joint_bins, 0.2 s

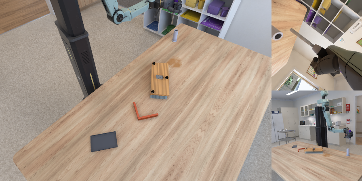R joints -5 12 82 -79 -41 -12, 732 -141 294, 30 -95 -5, 95 30 -5, 0, tips 44 76 123, 27 49 78, 7 48 77, -13 45 71. Torso joints 777. Base. Camera -363 -1012 945, 37 51 -78, 81 -59 0

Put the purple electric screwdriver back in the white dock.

130 128 127 128 130 129 0 128 128 128 128 128 128 128 128 128 128 128 128 128 128 128 128
